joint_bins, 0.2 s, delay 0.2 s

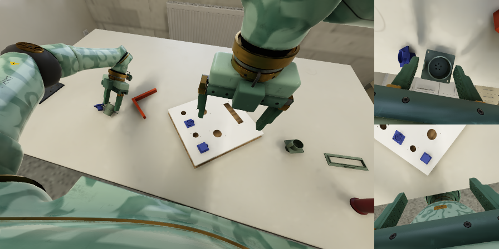R joints 115 18 -79 119 -112 119 -117, 348 -27 282, 0 0 -100, 0 -100 0, 110. L joints 93 40 -117 51 -127 130 -55, 468 454 37, -64 21 -74, -31 -95 0, 61. Torso joints 254. Base. Head 15 58. Camera 169 18 513, 51 14 -85, 26 -97 0

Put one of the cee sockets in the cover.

128 128 128 128 128 128 128 255 128 128 128 128 128 128 128 142 128 128 128 128 128 128
